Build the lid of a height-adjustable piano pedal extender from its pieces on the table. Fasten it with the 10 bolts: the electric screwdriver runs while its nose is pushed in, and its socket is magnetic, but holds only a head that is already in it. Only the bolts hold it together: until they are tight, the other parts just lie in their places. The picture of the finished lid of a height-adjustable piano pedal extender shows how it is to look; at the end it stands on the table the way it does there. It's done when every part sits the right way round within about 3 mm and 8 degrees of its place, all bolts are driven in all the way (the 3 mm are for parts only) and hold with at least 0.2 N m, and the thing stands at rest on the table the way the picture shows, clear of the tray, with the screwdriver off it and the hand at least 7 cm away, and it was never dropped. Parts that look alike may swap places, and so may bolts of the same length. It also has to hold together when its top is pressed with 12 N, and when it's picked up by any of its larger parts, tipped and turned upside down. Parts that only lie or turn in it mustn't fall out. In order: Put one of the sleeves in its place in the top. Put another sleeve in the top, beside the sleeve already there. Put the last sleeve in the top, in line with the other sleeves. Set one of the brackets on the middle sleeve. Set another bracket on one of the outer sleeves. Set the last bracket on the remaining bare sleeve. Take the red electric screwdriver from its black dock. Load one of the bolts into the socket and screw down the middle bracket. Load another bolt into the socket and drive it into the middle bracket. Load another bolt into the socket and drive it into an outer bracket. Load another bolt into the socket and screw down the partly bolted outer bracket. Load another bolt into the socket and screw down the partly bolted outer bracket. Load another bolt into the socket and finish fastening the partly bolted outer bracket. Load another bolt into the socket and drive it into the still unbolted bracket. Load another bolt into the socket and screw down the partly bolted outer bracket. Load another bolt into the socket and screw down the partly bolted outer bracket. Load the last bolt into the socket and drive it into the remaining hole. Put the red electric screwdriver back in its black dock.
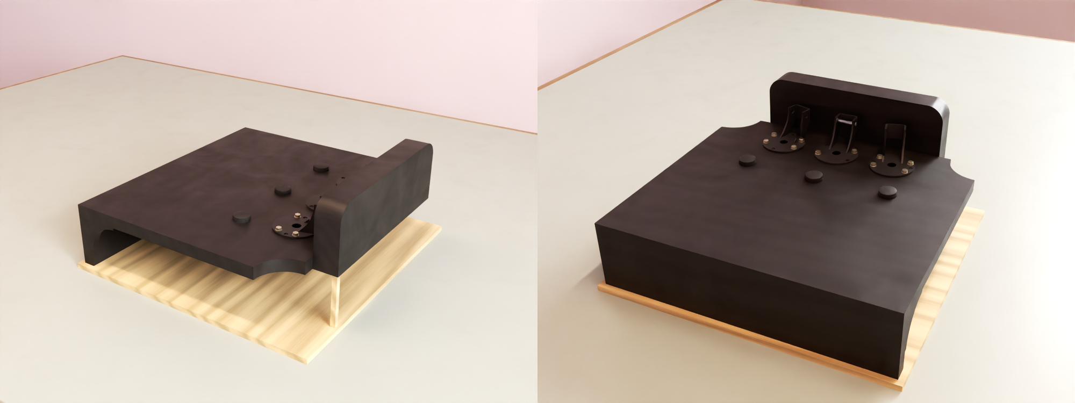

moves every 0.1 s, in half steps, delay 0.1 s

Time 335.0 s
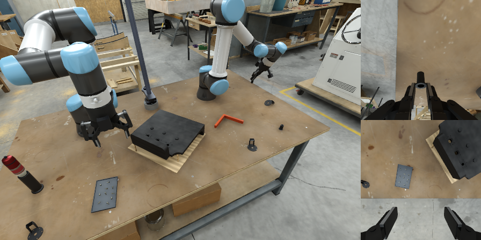C539 R437607357500600500591500541085 L631660570469588536423499437022

L482498484500498500500
L464496467500496500500
L445490448500492500500
L431486435500490500500
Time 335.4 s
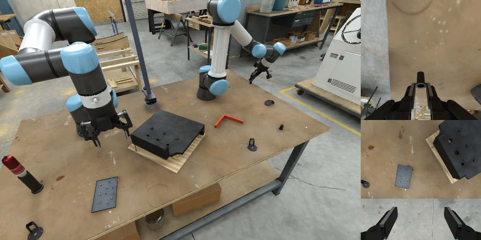C539 R437607357500600500591500541085 L624659563468588535425499434022

L423486428499488502500
L419490425499488502500
L418490423499488502500
L417488424499488502500
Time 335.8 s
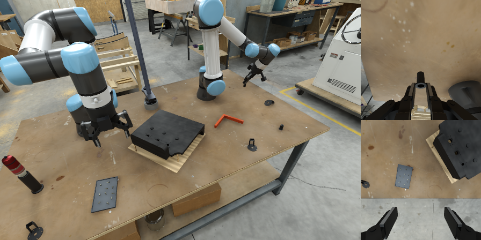C539 R437607357500600500591500541085 L607656547466588533430500428022

L416488424497486503500
L418488423497486503500
L422490424497486503500
L421492426499488504500
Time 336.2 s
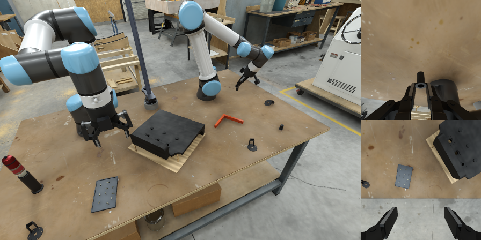C539 R437607357500600500591500541085 L589654531463588530437500422022

L423494426499488504500
L424496424497486501500
L421494421497486501500
L421492421497488503500
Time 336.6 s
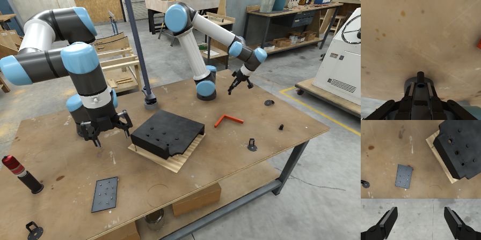C539 R437607357500600500591500541085 L572653515460588527444500417022

L419488419497488503500
L418486416497486503500
L419488421497486501500
L423492426497486503500
